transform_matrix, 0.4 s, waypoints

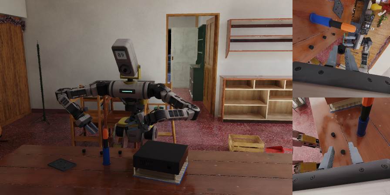R 372 -132 162, 0 74 -67, 100 -2 -3, 38. L 431 119 226, 0 -91 -41, -3 -41 91, 20. Base. Camera 1738 593 702, -94 -26 -21, -27 96 -1
right matrix: 0.036 0.999 -0.004 0.372 0.668 -0.021 0.744 -0.132 0.744 -0.029 -0.668 0.162; gripper: 0.038
left matrix: 1.000 -0.028 0.000 0.431 -0.011 -0.415 -0.910 0.119 0.025 0.910 -0.415 0.226; gripper: 0.020
base: 0.000 0.000 0.000

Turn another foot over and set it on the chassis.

right matrix: 0.070 0.998 -0.005 0.366 0.968 -0.067 0.242 -0.202 0.242 -0.022 -0.970 0.088
left matrix: 0.999 -0.042 0.001 0.474 -0.029 -0.708 -0.706 0.210 0.031 0.705 -0.708 0.212; gripper: 0.015
